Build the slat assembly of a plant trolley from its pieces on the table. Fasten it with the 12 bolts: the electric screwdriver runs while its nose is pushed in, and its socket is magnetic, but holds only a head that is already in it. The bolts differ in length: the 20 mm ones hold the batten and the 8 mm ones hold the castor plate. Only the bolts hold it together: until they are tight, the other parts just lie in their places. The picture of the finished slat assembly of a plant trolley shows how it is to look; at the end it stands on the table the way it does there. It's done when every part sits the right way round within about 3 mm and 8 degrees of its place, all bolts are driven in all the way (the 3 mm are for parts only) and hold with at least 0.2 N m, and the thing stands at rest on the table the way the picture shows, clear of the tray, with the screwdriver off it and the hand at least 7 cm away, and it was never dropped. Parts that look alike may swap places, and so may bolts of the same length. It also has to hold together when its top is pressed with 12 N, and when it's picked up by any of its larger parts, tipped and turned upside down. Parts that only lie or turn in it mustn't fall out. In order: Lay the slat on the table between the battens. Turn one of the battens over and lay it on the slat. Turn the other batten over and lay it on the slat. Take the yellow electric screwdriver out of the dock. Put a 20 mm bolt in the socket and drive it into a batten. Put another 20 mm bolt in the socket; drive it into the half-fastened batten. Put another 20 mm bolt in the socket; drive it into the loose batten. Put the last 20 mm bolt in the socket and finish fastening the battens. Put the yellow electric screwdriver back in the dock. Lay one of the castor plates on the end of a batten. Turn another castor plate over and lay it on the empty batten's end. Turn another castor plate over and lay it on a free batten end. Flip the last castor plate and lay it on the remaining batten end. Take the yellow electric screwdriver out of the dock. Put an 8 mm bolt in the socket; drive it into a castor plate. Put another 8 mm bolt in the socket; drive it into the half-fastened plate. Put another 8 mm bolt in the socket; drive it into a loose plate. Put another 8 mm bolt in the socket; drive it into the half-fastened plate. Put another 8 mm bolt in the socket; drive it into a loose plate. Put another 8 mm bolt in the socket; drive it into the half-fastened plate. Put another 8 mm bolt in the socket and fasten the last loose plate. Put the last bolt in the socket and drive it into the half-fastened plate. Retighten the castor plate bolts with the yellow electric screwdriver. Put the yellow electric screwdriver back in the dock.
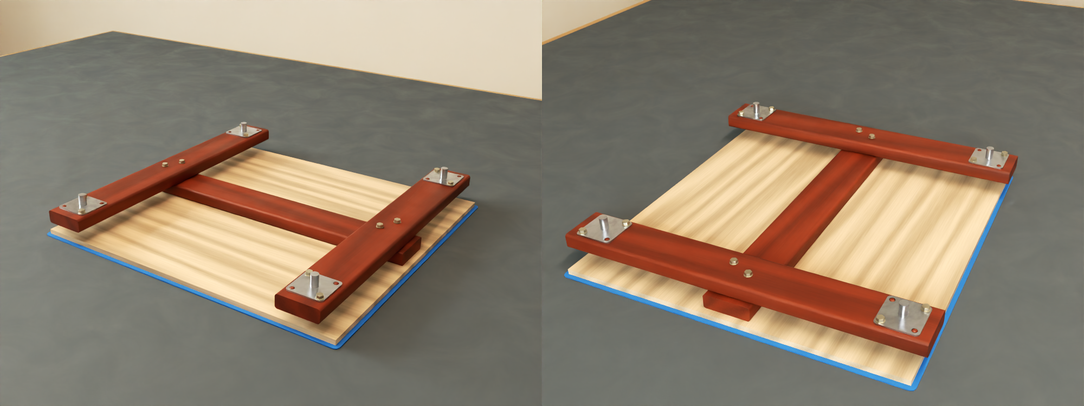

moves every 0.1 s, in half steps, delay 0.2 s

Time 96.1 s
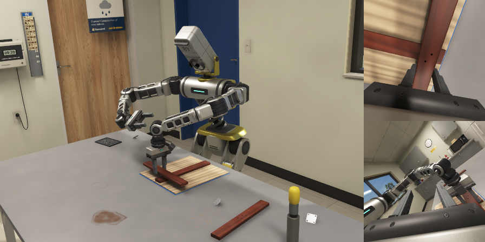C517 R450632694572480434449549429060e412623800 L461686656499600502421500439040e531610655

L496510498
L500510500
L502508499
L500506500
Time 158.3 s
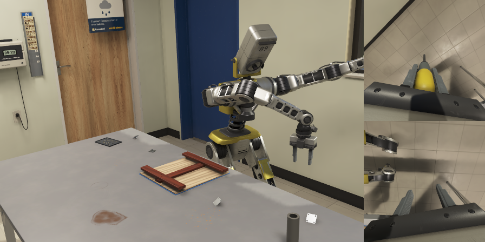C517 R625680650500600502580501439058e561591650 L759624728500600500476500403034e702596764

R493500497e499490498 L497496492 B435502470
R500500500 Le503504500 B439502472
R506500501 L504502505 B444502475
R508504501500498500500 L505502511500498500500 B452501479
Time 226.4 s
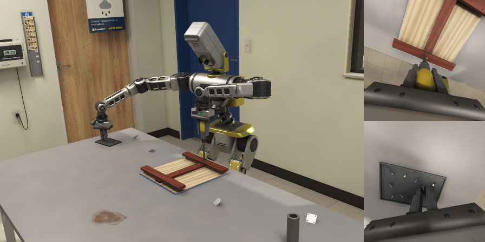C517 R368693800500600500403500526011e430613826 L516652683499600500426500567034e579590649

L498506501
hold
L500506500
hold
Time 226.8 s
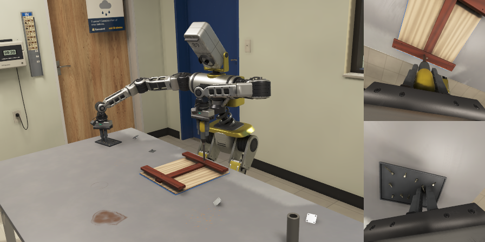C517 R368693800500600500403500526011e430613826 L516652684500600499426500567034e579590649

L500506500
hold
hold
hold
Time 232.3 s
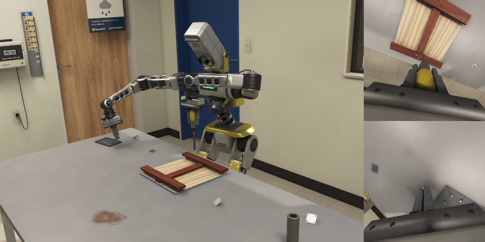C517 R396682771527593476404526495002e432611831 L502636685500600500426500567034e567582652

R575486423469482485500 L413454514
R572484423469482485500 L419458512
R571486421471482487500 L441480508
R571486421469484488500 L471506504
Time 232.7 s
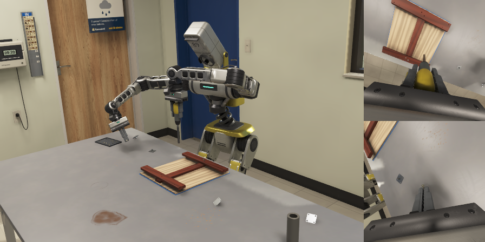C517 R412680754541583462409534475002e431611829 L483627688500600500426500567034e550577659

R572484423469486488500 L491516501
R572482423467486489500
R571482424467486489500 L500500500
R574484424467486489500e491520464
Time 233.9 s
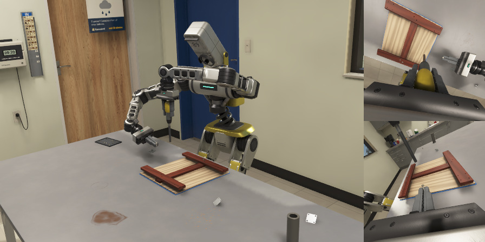C517 R456670706570533437429518431002e429630807 L475626689499600500426500567034e543577663

R554486446474498494500
R536492464482500496500
R516496481490500497500
R505498494
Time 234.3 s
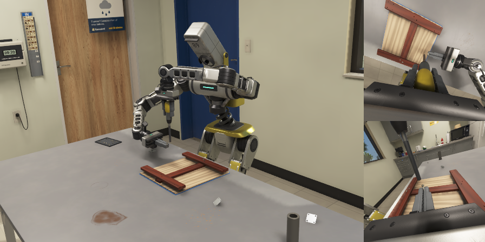C517 R472666690574512433433503426002e432640796 L475626689499600500426499567034e543578663

R500498500498500501500
hold
hold
hold
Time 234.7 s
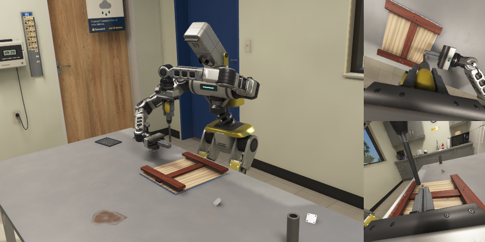C517 R474666687574508433433500426002e434643794 L475626689499600500426500567034e543578663

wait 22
L498498497
L494500492
L493502490
L495502494
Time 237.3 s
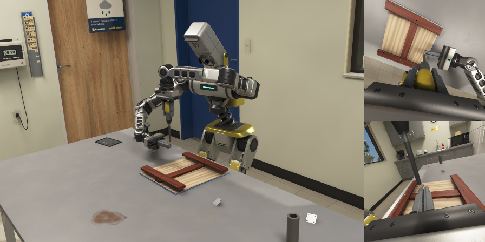C517 R474666687574508433433500426002e434643794 L475626689499600500426499567034e543578663

L499504498
L500506500
L500506500
L500506500
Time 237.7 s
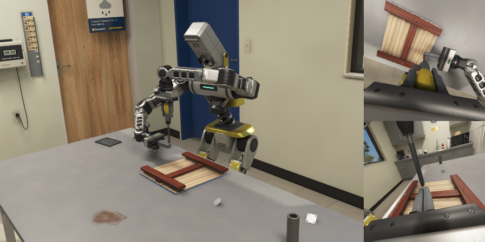C517 R474666687574508433433500426002e434643794 L474627688499600500426500567034e542579664

L500506500
L500506500
L500508500
L498508501
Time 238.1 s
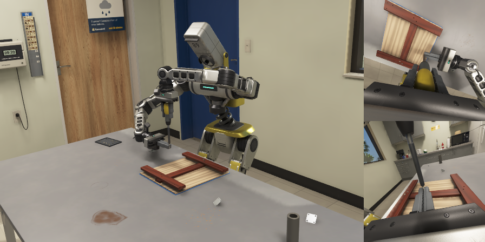C517 R474666687573509433432500426002e434643794 L474628688499600500426499567034e542579663

L500508500
L500508500
L500510500
hold
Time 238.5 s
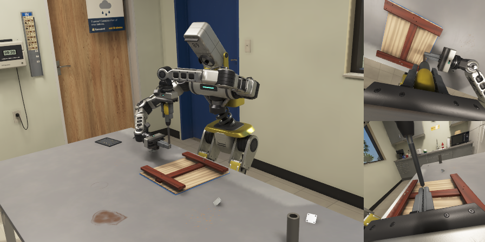C517 R474666687573509433432500426002e434643794 L474629688499600500426500567034e542579663

hold
hold
hold
hold
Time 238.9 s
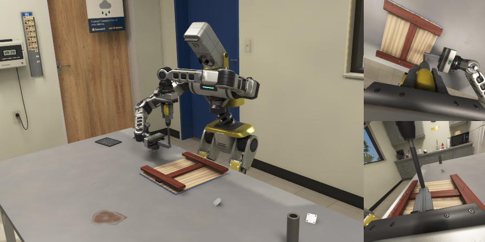C517 R474666687573509433432500426000e434643794 L474629688499600500426500567034e542580663

hold
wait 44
R500498500499500498515 L500502500
R500498500499500498509 L500500500
L500498500
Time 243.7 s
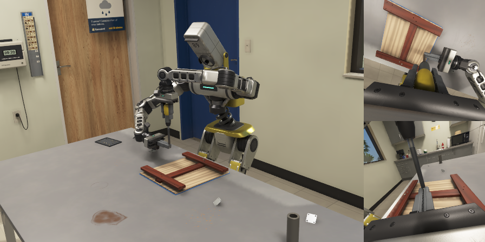C517 R474666687573509433433500426002e434643794 L474629688499600500426500567034e542580663

L500494500
hold
R493502507
R483500515
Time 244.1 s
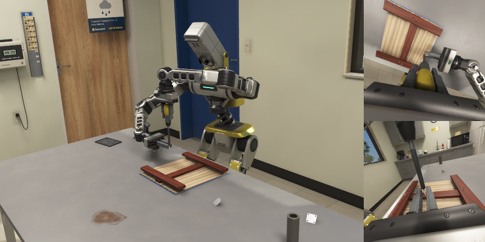C517 R474666687574508433433500426011e434643794 L474629687499600500426500567034e542580663

R468500528514502495500
R456504542530504490500
R444510553550508484500
R439516559568512475500e474432536
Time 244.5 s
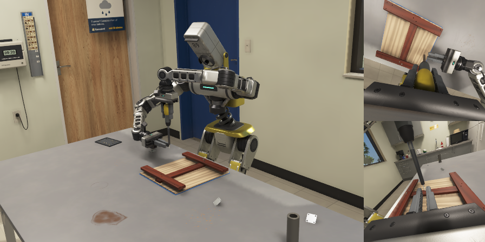C517 R469666692573511433432506427011e433641797 L474629688499600500426499567034e542579663

R435518560578518471500 L497500492
R432518559578522471500 L494504482
R433516561576526472500 L492510461
R431514562576532475500 L488514439
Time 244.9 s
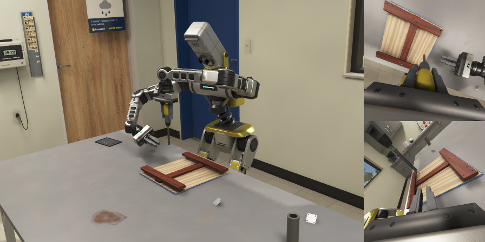C517 R456669704570531435430551449011e428628805 L473629686499600500426499567034e542579663

R431514565576536475500 L485518422
R431516568574540476500 L484520413
R431516568571546478500 L483524409
R433514564570548481500e501460522 L480524408
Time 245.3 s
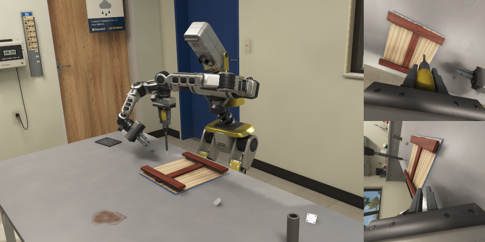C517 R441672718563552442438578502011e426617812 L470633673499600500426499567034e542583662

R434512563569552482500 L480526415
R431512562565556485500 L482526424
R430512563562560487500 L488524449
R431512562559562489500 L494524478
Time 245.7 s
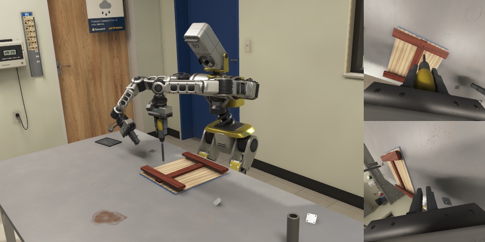C517 R427675731552571452460569560011e427609818 L466639654499600500426499567034e539589662

R430512563556564492500 L496516495
R428514565554568496500e502480506
R428512565550570498500
R430510563547572500500
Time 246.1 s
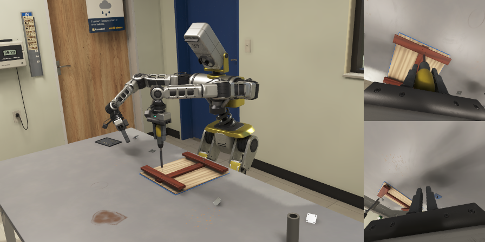C517 R414677743540584463496542591011e428605821 L465643649499600499426500567034e537592663

R430512563544576503500
R428512565542576507500 L500498500
R428512565537578510500
R429514566534578513500e502510506
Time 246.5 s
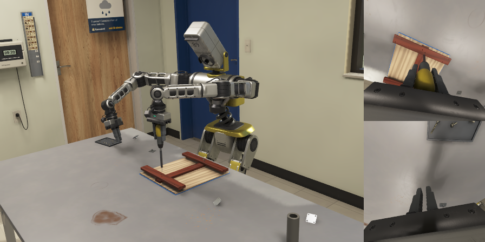C517 R397680759522595479552507585011e428602822 L465643649499600499426500567034e537591663

R434516565529576516500
R439520562525572517500
R455522540515550514500
R480526517507524507500
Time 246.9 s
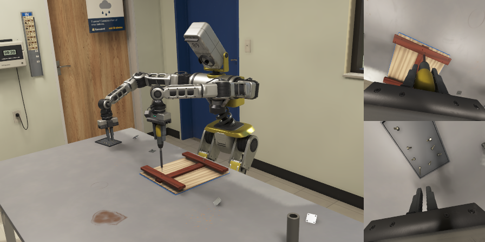C517 R382683773505600495589498545011e428603822 L465643649499600499426500567034e537592663

R497520502
R500508500
hold
hold
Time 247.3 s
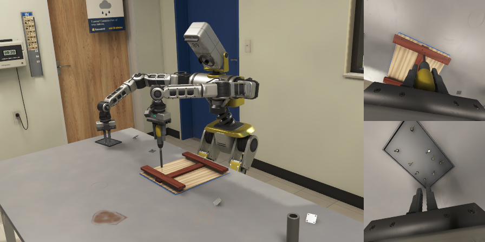C517 R378688776500600500596500529011e428604821 L465643649499600499426500567034e537592663

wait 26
L497502500
L493508497
L490514497
L494514499
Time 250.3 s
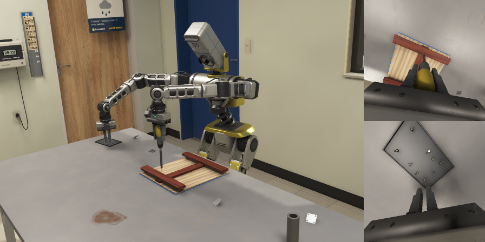C517 R378688777500600500596500529011e428604821 L465643649499600499426499567034e536592663

L499510498
L502508499
L500508500
L500506500
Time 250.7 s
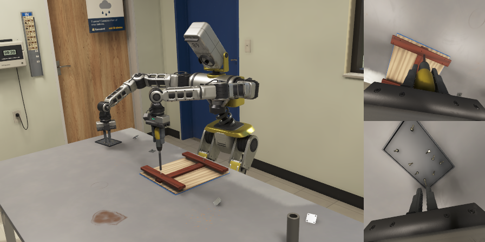C517 R378688777500600500596500529011e428604821 L464646649499600499426499567034e535593664

L500502500
hold
hold
hold
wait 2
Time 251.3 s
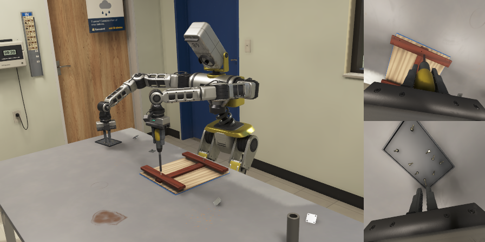C517 R378688777500600500596500529011e428604821 L464648649499600499426500567034e535594663

L500500500
L500506500
L500510500
L500512500
L500510500
L501508502
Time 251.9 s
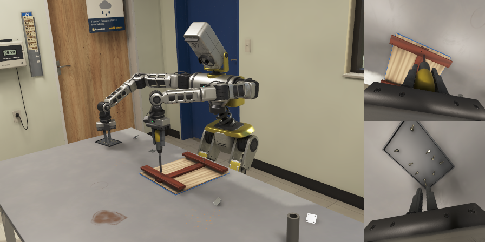C517 R378688777500600500596500529011e428604821 L464650649499600499426500567034e535595663

L501510502
L500512500
L497512500
hold
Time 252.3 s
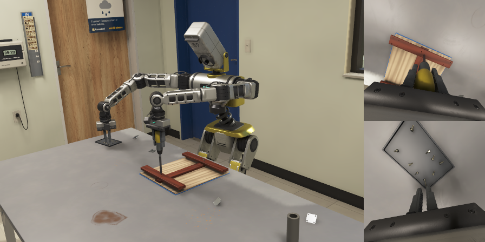C517 R378688777500600500596500529011e428604821 L464651649499600499426500567034e535595663

hold
L502506499
hold
L502506499
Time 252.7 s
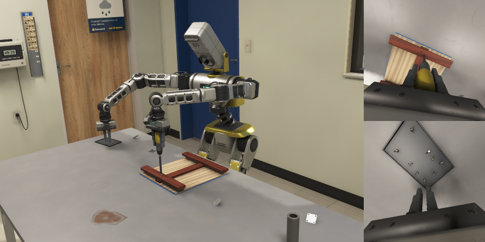C517 R378688777500600499596500529011e428604821 L464651649499600500426500567034e535596663

L500506500
L498506501
hold
hold
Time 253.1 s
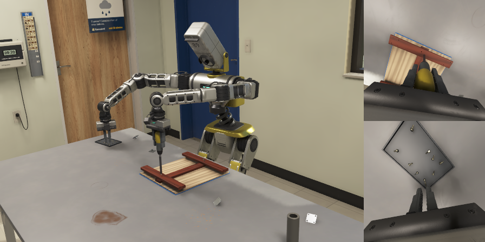C517 R378688777500600500596500529011e428604821 L464651649499600500426499567034e535596663

hold
hold
hold
hold
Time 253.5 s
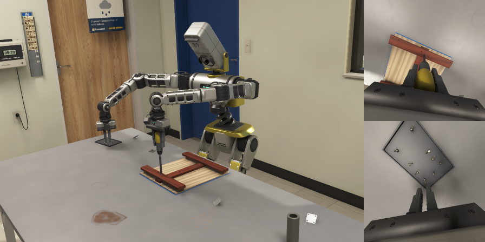C517 R378688777500600500596500529011e428604821 L464651649499600499426500567034e535596663

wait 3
R500502503
R500506510
R498512521500500500503 L500508500
R498514528
R497514527503500500496
